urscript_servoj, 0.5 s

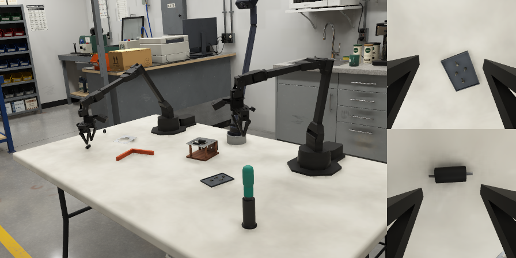R joints -12 29 83 0 68 40, 527 -565 43, 0 0 -100, -79 -62 0, 56. L joints 37 -9 108 0 81 0, 307 285 185, 0 0 -100, 60 80 0, 62. Camera 1430 1217 632, -65 -70 -28, -72 69 -6
servoj([-0.2017, 0.5103, 1.4484, 0.0018, 1.1796, 0.7024]) # right
rq_move(39) # right
servoj([0.6411, -0.1588, 1.8795, 0.0009, 1.4178, -0.0050]) # left
rq_move(15) # left

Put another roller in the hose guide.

servoj([-0.2032, 0.5321, 1.4650, 0.0040, 1.1379, 0.6954]) # right
rq_move(97) # right
